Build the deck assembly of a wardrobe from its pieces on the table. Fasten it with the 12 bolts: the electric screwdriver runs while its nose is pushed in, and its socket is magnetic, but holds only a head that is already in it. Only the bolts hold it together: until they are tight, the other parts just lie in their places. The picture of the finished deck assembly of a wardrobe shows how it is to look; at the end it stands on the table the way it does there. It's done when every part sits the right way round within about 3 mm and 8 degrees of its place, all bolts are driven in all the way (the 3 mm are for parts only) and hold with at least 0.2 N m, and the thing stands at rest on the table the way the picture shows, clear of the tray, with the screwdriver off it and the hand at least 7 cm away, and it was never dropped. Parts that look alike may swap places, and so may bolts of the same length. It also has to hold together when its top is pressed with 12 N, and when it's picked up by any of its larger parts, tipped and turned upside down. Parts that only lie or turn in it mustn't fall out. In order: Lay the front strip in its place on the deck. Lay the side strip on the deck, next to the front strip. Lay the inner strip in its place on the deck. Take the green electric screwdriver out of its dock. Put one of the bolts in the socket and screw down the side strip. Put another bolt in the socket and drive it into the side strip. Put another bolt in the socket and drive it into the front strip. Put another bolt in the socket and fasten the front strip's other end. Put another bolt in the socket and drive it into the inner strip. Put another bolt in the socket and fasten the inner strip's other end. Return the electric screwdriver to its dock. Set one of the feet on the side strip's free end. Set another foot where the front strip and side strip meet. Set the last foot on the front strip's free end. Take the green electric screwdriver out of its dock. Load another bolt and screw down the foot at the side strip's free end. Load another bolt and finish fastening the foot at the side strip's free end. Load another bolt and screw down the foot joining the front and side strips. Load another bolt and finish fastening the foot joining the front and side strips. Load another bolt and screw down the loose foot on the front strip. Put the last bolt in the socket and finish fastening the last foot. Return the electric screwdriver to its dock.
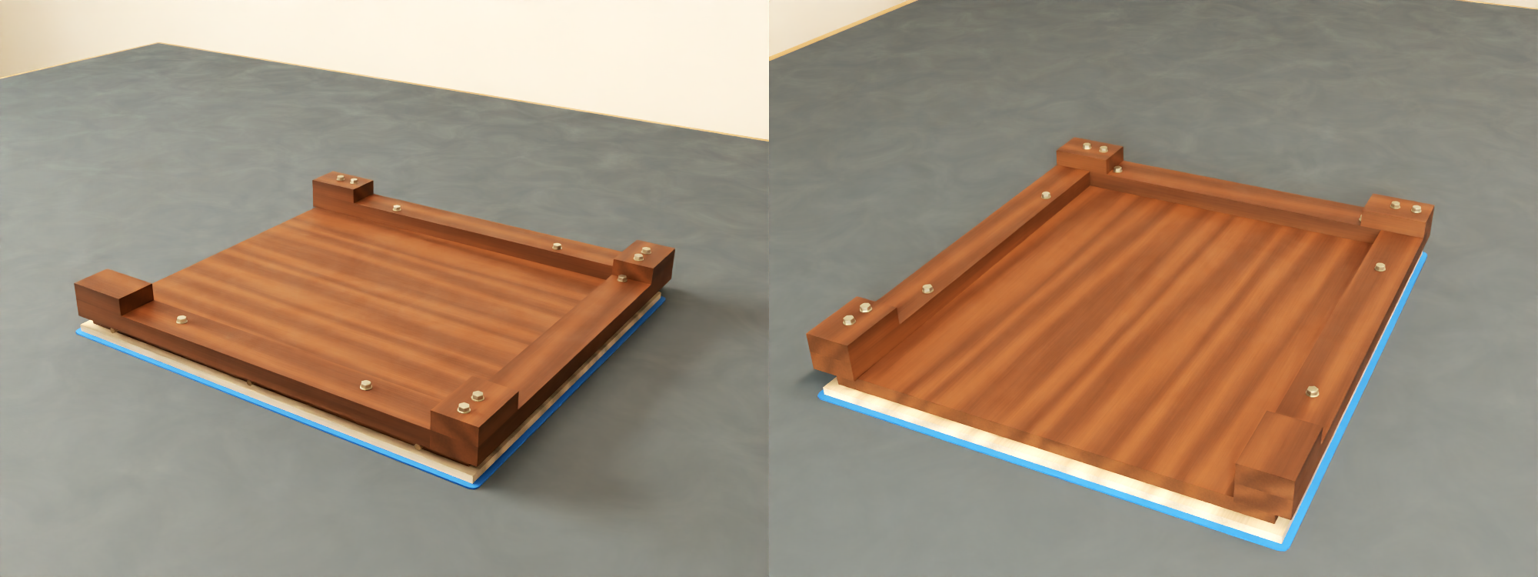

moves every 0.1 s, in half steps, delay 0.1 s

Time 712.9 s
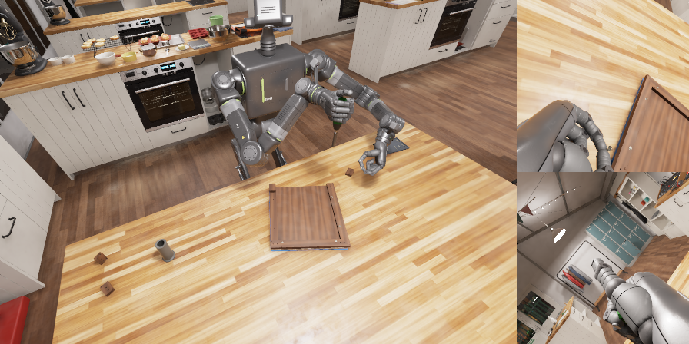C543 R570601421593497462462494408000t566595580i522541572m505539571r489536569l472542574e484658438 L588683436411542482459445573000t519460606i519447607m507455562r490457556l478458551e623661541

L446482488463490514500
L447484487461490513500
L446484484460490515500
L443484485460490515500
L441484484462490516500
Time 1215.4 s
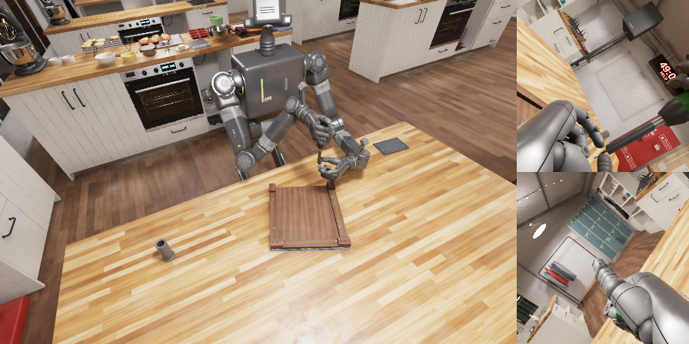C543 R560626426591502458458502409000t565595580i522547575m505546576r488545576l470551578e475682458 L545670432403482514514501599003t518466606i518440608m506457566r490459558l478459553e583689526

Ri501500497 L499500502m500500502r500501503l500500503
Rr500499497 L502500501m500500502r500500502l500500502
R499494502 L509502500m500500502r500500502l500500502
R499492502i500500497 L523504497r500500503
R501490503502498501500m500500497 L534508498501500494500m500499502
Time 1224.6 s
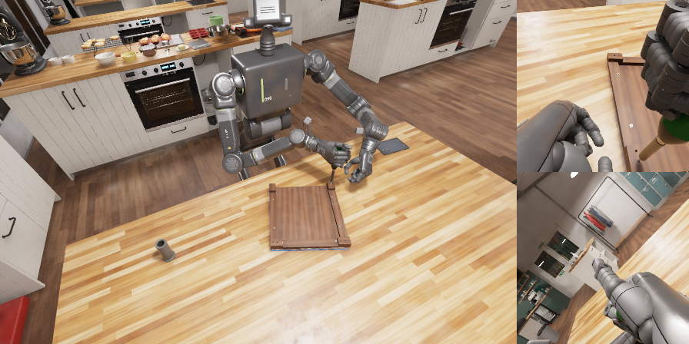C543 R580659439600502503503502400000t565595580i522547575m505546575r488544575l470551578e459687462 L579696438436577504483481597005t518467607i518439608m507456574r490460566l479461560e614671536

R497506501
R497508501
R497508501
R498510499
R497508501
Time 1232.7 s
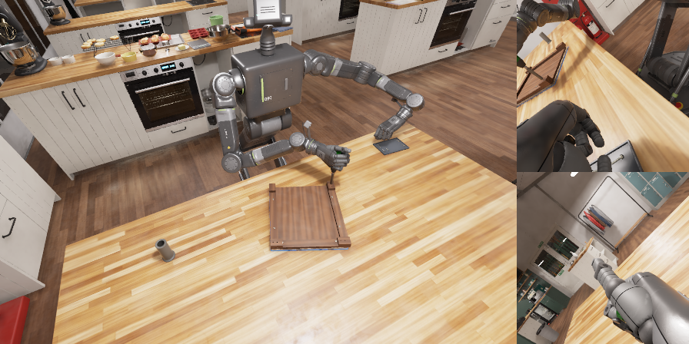C543 R580663439600503504503501400000t566595580i522546575m505546575r488544575l470550577e457688464 L644705510494600497594506533003t517466606i518440608m506457574r490460566l479461559e626644575

hold
hold
hold
hold
R499508497
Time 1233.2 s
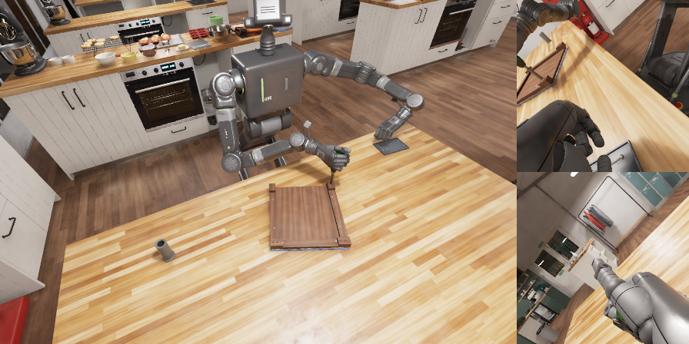C543 R580663439600502504504501400000t566595580i522546575m505546575r488544575l470550577e457688464 L644705510494600497594506533003t517466606i518440608m506457574r490460566l479461559e626644575

hold
hold
hold
R496508498
hold
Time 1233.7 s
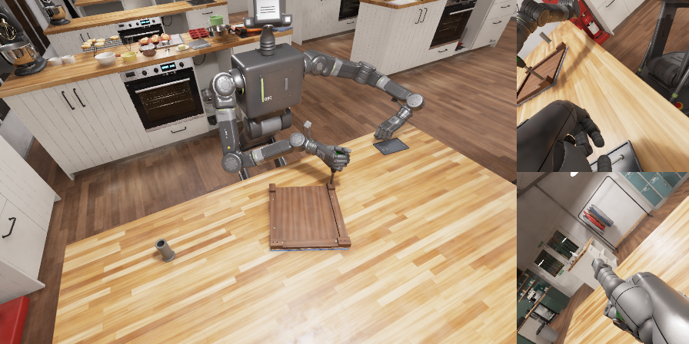C543 R580663439600503504503501400000t566595580i522546575m505546575r488544575l470550577e457688464 L644705510494600497594506533003t517466606i518440608m506457574r490460566l479461559e626644575

hold
hold
hold
R496508498
hold
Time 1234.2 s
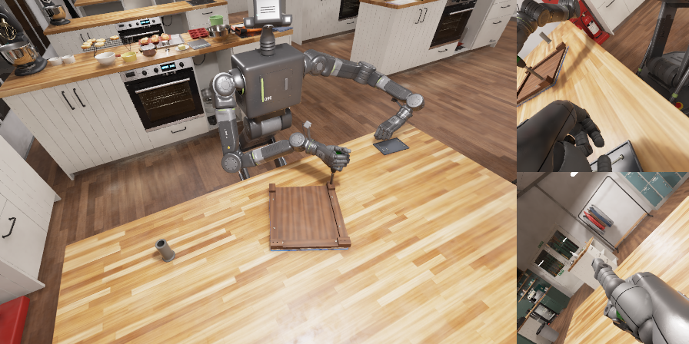C543 R580664439600503504504501400000t566595580i522546575m505546575r488544575l470550577e457688464 L644705510494600497594506533003t517466606i518440608m506457574r490460566l479461559e626644575

R498508499
hold
hold
R496508498
hold
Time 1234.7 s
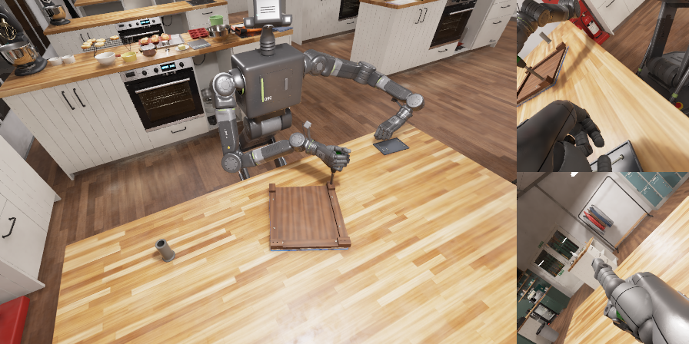C543 R580664439600503504504501400000t566595580i522546575m505546575r488544575l470550577e457689464 L644705510494600497594506533003t517466606i518440608m506457574r490460566l479461559e626644575

hold
R497508497
R497510497
hold
hold
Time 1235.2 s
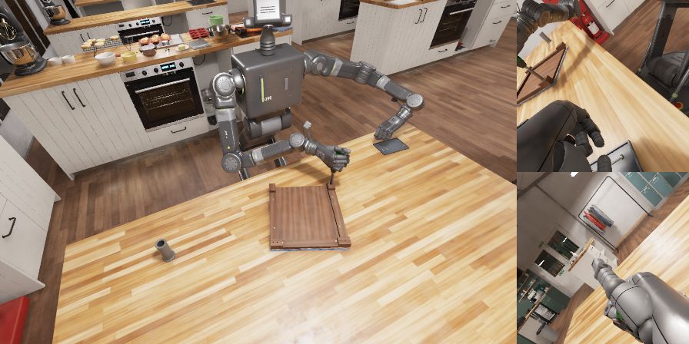C543 R580664439600502504504501400000t566595580i522546575m505546575r488544575l470550577e457689464 L644705510494600497594506533003t517466606i518440608m506457574r490460566l479461559e626644575

R496508498
hold
hold
hold
Ri500500497
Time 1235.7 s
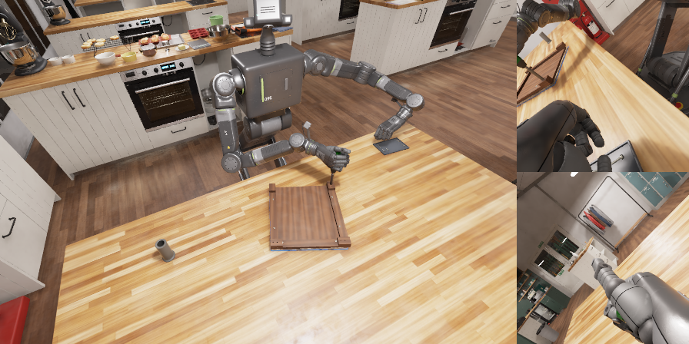C543 R580664439600502504504501400000t566595580i522546575m505545575r488544575l470550577e457689464 L644705510494600497594506533003t517466606i518440608m506457574r490460566l479461559e626644575

Ri500500496m500500496r500500497
Rl501499499
hold
hold
hold
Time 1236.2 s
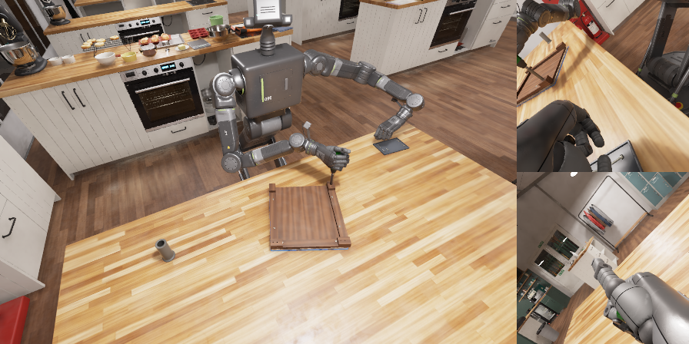C543 R580664439600502504504501400000t566595580i522546574m505545575r488543575l471549577e457689464 L644705510494600497594506533003t517466606i518440608m506457574r490460566l479461559e626644575

Rl500499499
hold
hold
hold
hold
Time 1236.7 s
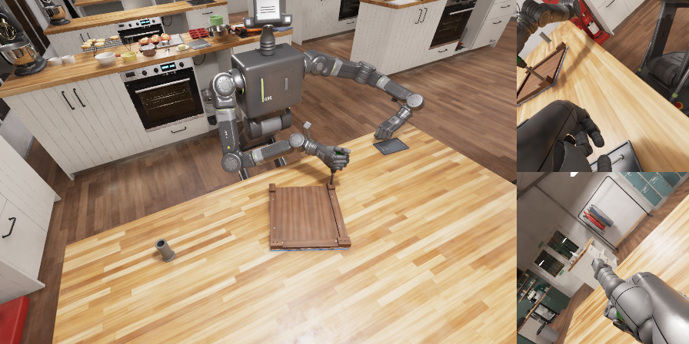C543 R580664439600502504504501400000t566595580i522545574m505545575r488543575l471549577e457689464 L644705510494600497594506533003t517466606i518440608m506457574r490460566l479461559e626644575

hold
hold
hold
hold
hold
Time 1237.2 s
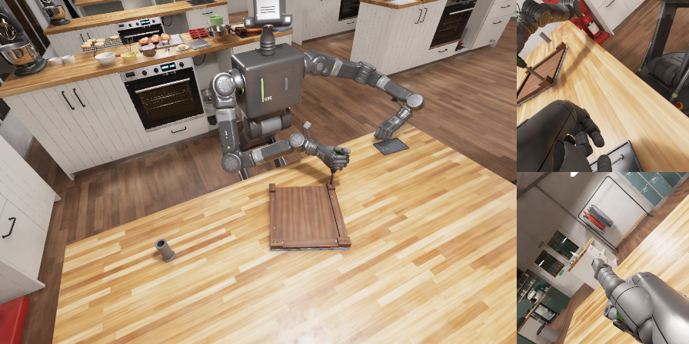C543 R580664439600502504504501400000t566595580i522545574m505545575r488543575l471549577e457689464 L644705510494600497594506533003t517466606i518440608m506457574r490460566l479461559e626644575

hold
hold
hold
hold
hold
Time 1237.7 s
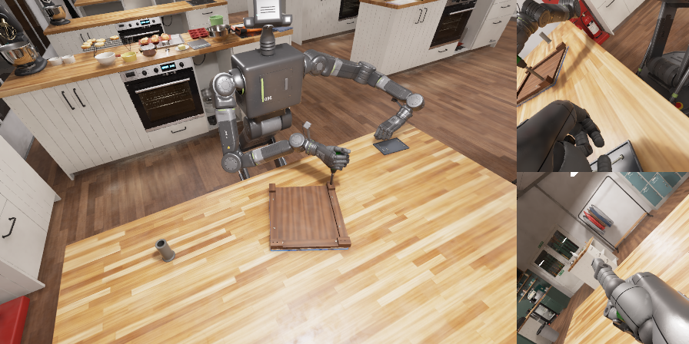C543 R580664439600502504504501400000t566595580i522545574m505545575r488543575l471549577e457689464 L644705510494600497594506533003t517466606i518440608m506457574r490460566l479461559e626644575

hold
hold
hold
hold
hold
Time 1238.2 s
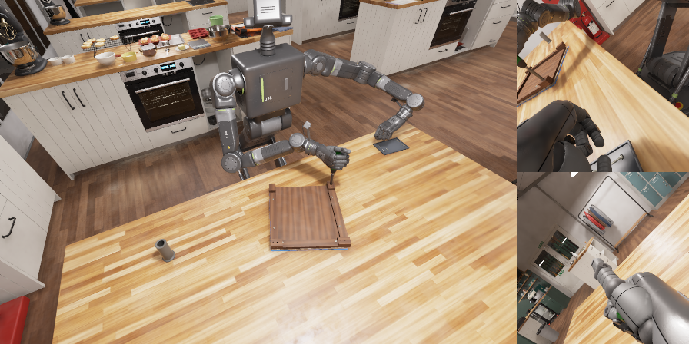C543 R580664439600502504504501400000t566595580i522545574m505545575r488543575l471549577e457689464 L644705510494600497594506533003t517466606i518440608m506457574r490460566l479461559e626644575

hold
hold
hold
hold
hold
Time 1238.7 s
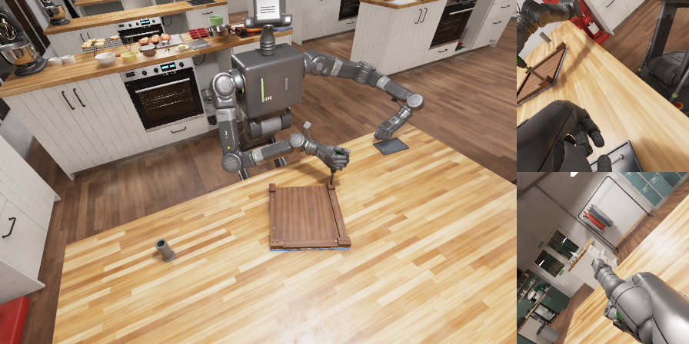C543 R580664439600502504504501400000t566595580i522545574m505545575r488543575l471549577e457689464 L644705510494600497594506533003t517466606i518440608m506457574r490460566l479461559e626644575

hold
hold
hold
hold
hold
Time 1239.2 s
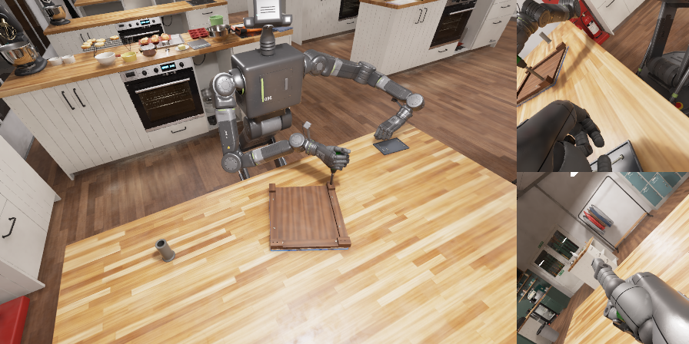C543 R580664439600502504504501400000t566595580i522545574m505545575r488543575l471549577e457689464 L644705510494600497594506533003t517466606i518440608m506457574r490460566l479461559e626644575

hold
hold
hold
hold
hold
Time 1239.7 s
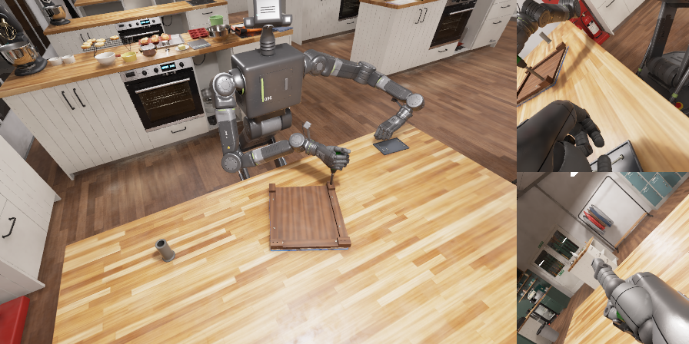C543 R580664439600502504504501400000t566595580i522545574m505545575r488543575l471549577e457689464 L644705510494600497594506533003t517466606i518440608m506457574r490460566l479461559e626644575

hold
hold
hold
hold
hold
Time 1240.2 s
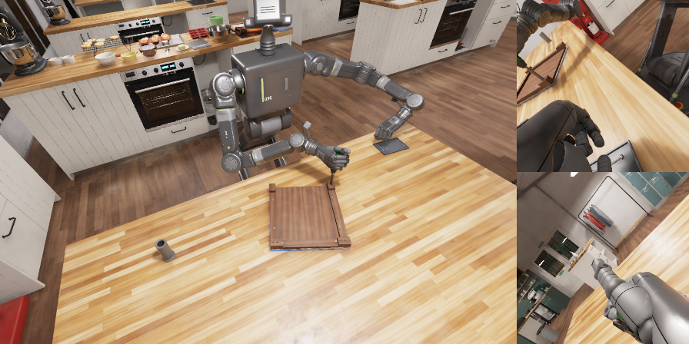C543 R580664439600502504504501400000t566595580i522545574m505545575r488543575l471549577e457689464 L644705510494600497594506533003t517466606i518440608m506457574r490460566l479461559e626644575

hold
hold
hold
hold
hold
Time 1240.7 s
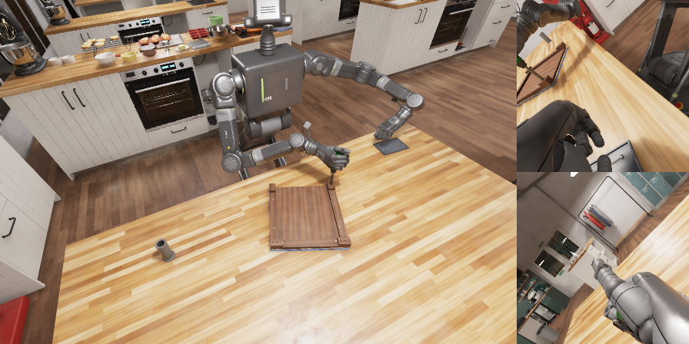C543 R580664439600502504504501400000t566595580i522545574m505545575r488543575l471549577e457689464 L644705510494600497594506533003t517466606i518440608m506457574r490460566l479461559e626644575

hold
hold
hold
hold
L499506497501502498500
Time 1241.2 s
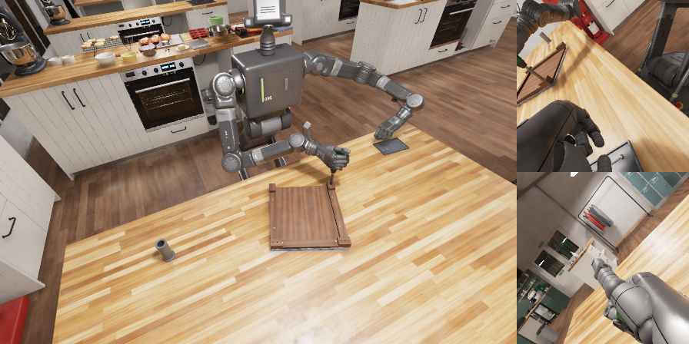C543 R580664439600502504504501400000t566595580i522545574m505545575r488543575l471549577e457689464 L644705510494600497594506533003t517466606i518440608m506457574r490460566l479461559e626644575

R499504497 L499522493
R499498497 L498538490501502498500
R501488498 L500548491
R498484499 L500544496500502500500
R498478499 L499528497
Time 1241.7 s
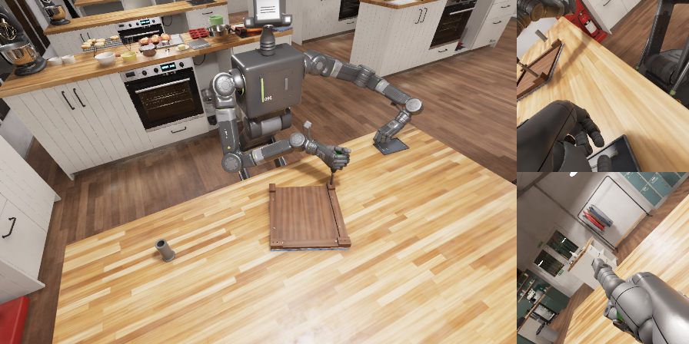C543 R580664439600503503503502400000t566595580i522545574m505545575r488543575l471549577e457688464 L644711509495600498595505531003t517466606i518440608m506457574r490460566l479461559e625648573

R497480501l500499499 L498512499
hold
hold
Rl500499499
hold
Re500494491 Le496508500
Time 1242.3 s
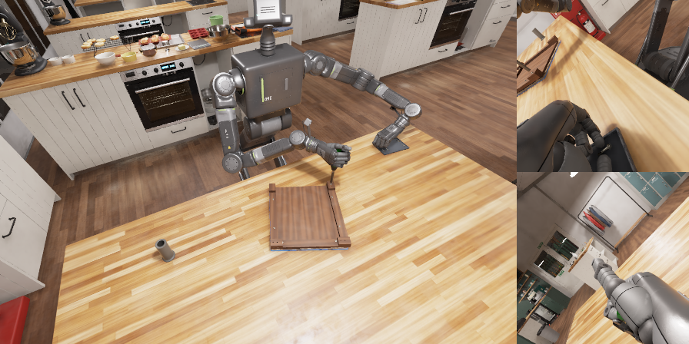C543 R580661439600502503503502400000t565595580i522545574m505544575r488543574l471548577e458688463 L644715509495600498595506531003t517466606i518440608m506457574r490460566l479461559e625651571

hold
Rl500499499
L498500499
L502502501
L507502503
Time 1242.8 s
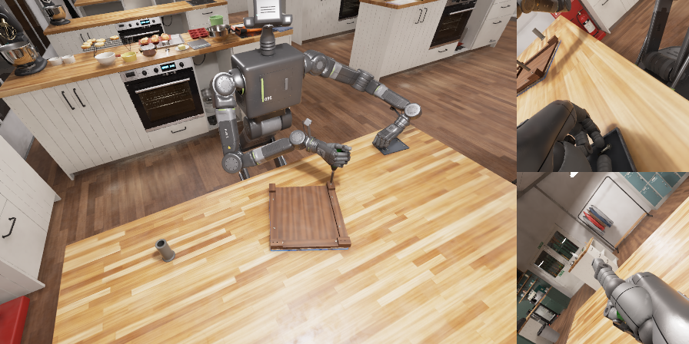C543 R580661439600502503503502400000t565595580i522545574m505544575r488543574l471548576e458687462 L644716508495600498595506531003t517466606i518440608m506457574r490460566l479461559e624652571

L511502505
L513502506
L514500504
L512500503
L508500502t500501501
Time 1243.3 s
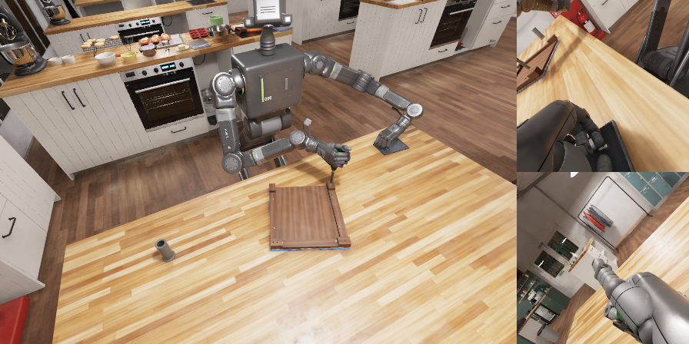C543 R580661439600502503503502400000t565595580i522545574m505544575r488543574l471548576e458687462 L647716510495600498595506531002t517466606i518440608m506456574r490460566l479461559e624652569

L504500502
hold
hold
hold
Lt500502502e492516498
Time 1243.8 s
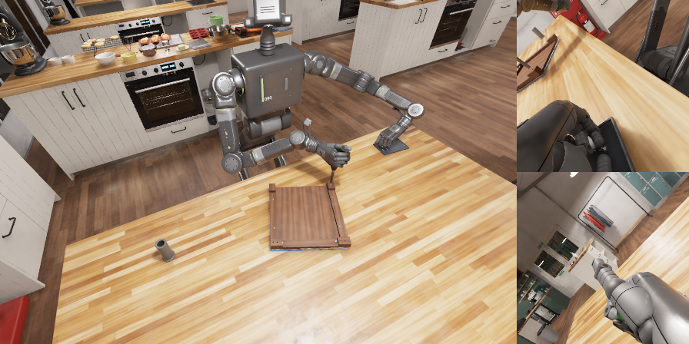C543 R580661439600502503503502400000t565595580i522545574m505544575r488543574l471548576e458687462 L648716510495600498595505531002t518465606i518440607m506456574r490460566l479461559e625652569

Li500500501
L498496499t500503502
L497488501
L496474500
L494460499t500501500i500500499
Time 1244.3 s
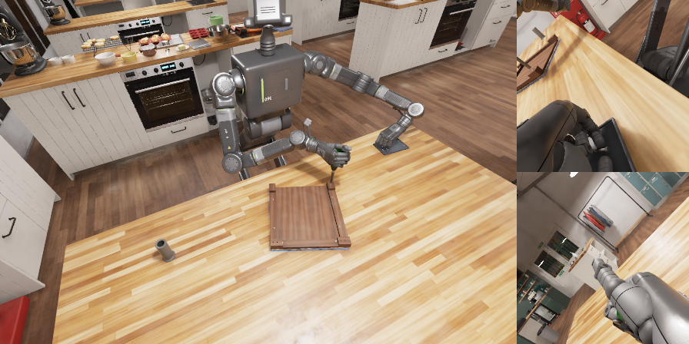C543 R580661439600502503503502400000t565595580i522545574m505544575r488543574l471548576e458687462 L648715510495600498595505531004t518468607i518440608m506456574r490460566l479461559e624654569

L494458499t500499499
L494464499
L496478500
L496490498
Lt500499500
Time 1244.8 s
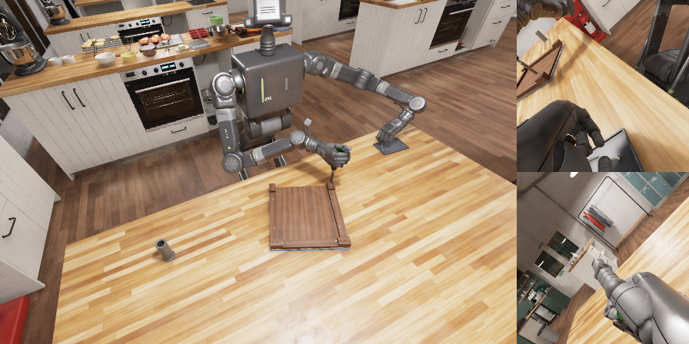C543 R580661439600502503503502400000t565595580i522545574m505544575r488543574l471548576e458687462 L647708510495600498595505531004t518467607i518440607m506456575r490460566l479461559e625650571

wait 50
L498502499500498500500
L499510497498494504500
L500522496497492505500
L498532495497492507500
L497532497
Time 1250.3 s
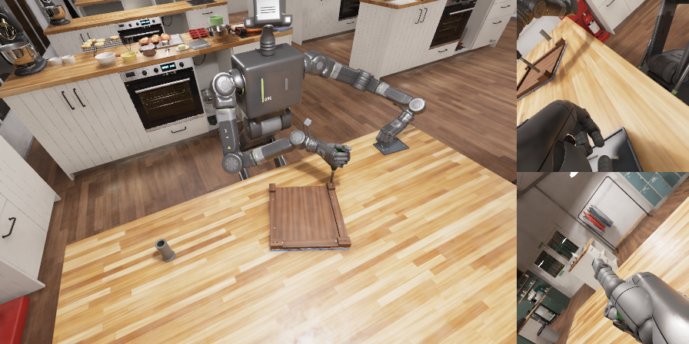C543 R580661439600502503503502400000t565595580i522545574m505544575r488543574l471548576e458687462 L647710509493600497594508534003t518466607i518440607m506456575r490460566l479461559e624652571

L496524498498498504500
L499510497
hold
L498498499
hold
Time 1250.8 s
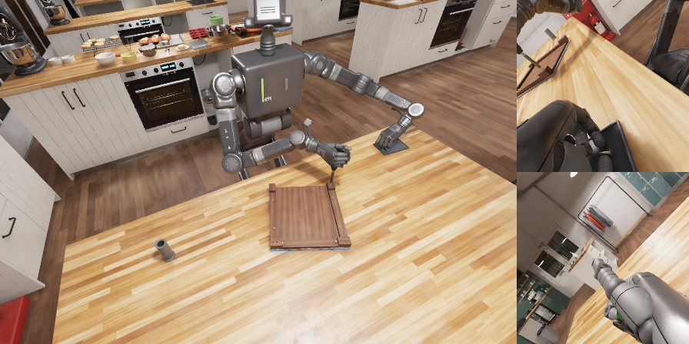C543 R580661439600502503503502400000t565595580i522545574m505544575r488543574l471548576e458687462 L647716509490599495593511535003t518466607i518440607m506456575r490460566l479461559e623655568

hold
Le495508497
hold
hold
L497500501
L498502499
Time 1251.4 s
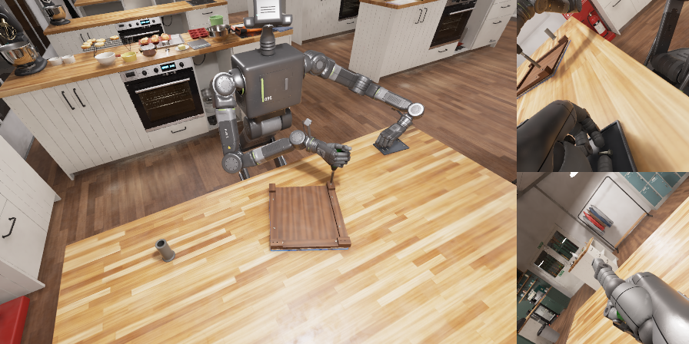C543 R580661439600502503503502400000t565595580i522545574m505544575r488543574l471548576e458687462 L647716509490599495593511536003t518466607i518440607m506456575r490460566l479461559e623656568

L498504499
L498504499
hold
Lt500501500
Lt500499499i500502499m500500499
Lt501496498i501505498m500500497r500500497l500500498
Lt501494498i501506497
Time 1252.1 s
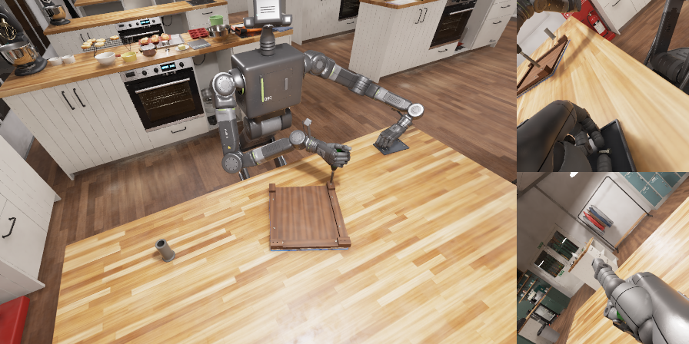C543 R580661439600502503503502400000t565595580i522545574m505544575r488543574l471548576e458687462 L647716509490599495593511535002t518465605i518440607m506456574r490460566l479461559e622657568

Li501505498m500500497l501500497
Lt500496499i500504499m500500497r500500497l501499497
L497500501t499504502i499496503m500500502r500500502l500500502
L497502501t499506503r499499503l500500502
L498498499t499507504i499495503m500501503l500501502
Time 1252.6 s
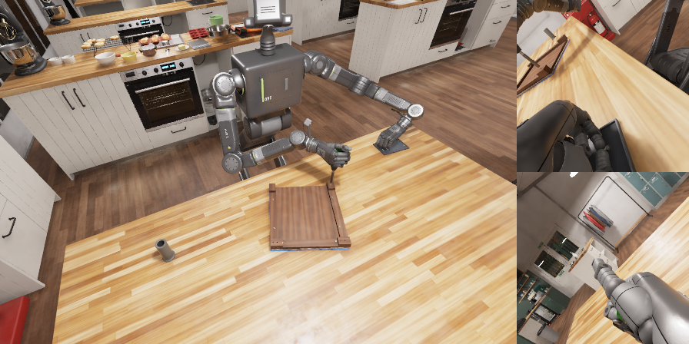C543 R580661439600502503503502400000t565595580i522545574m505544575r488543574l471548576e458687462 L647717509490599495593511535000t518460604i519445606m506457570r491460562l479461556e622657568

Lt499507504i499496502m500500502r500500502l500500502
Lt499506504i499497502r500500501
L500500500
Lt499505503
Lt500502501i500501499
Lt501498499i501505498m500500499r500500498l500500499
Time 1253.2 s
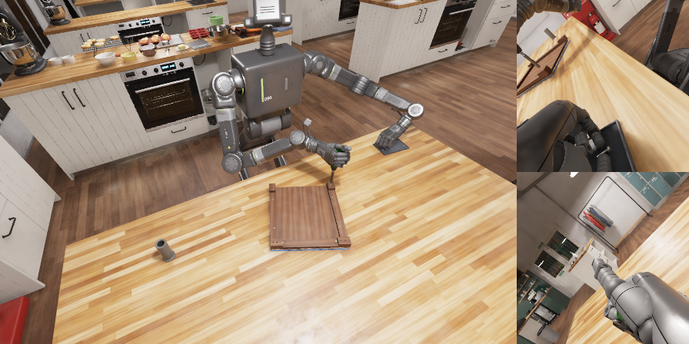C543 R580661439600502503503502400000t565595580i522545574m505544575r488543574l471548576e458687462 L647716509490599495593511535001t517464606i518440609m506457574r490460566l479461560e622657568

Lt501495497i501507496m500500497r500500497l500500497
Lt501495498i501507497r500500497l501500497
Lt501495499m500500497r500500497
L498496499m500500497r500500497l501499497
Lt500497499i500503499m500500497
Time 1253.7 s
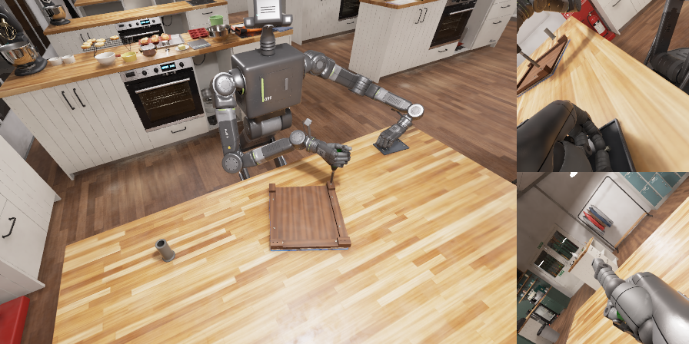C543 R580661439600502503503502400000t565595580i522545574m505544575r488543574l471548576e458687462 L647717509490599496593511535000t518460604i519446606m506457571r490460563l479461557e622657568

Lt500496499i501504499m500500497r500500497l500500498
Li501505498m500500497r500499497l500500498
Lm500500497l500500498
Lt500495498i501505497m500500497r500499497l500499498
hold
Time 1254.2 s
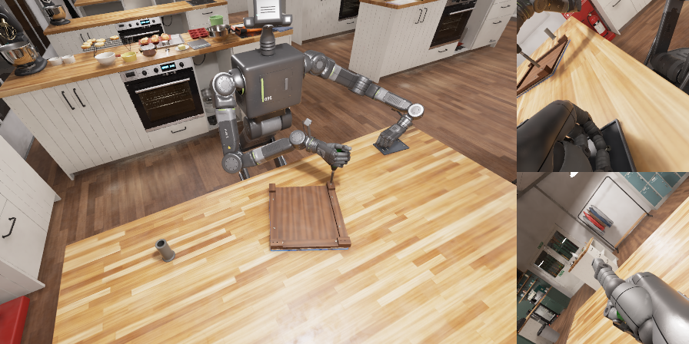C543 R580661439600502503503502400000t565595580i522545574m505544575r488543574l471548576e458687462 L647716509490599495593511535000t518460605i519446607m506457566r490459559l479460553e622657568

L498496499m500499498r500499498l500499499
L500490500l500499499
L500478500r499499499
L500468500m500499499r499499499
L498462499
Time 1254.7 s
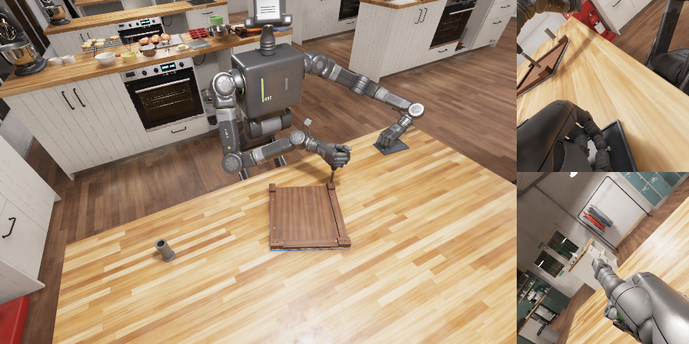C543 R580661439600502503503502400000t565595580i522545574m505544575r488543574l471548576e458687462 L647715509490599496593511536000t518459605i520446607m506456563r490458556l478459551e623656568

L498466499
L498478499r500499500
hold
hold
L498498499
